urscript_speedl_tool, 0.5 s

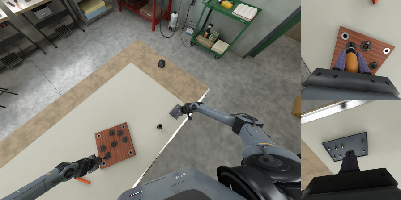R 275 973 254, -15 98 15, -72 0 -70, 3. L -388 868 -153, -1 100 0, -49 0 87, 31. Base. Camera 1024, 0 93 36, 100 0 0

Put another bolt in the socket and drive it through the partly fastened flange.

speedl(in_tool([-0.001, 0.000, -0.009, 0.00, 0.00, 0.00]), a=5) # right
rq_move(255) # right
speedl(in_tool([0.001, 0.000, 0.000, 0.00, 0.00, 0.00]), a=5) # left
rq_move(254) # left
set_base([0.000, 0.000, 0.000])
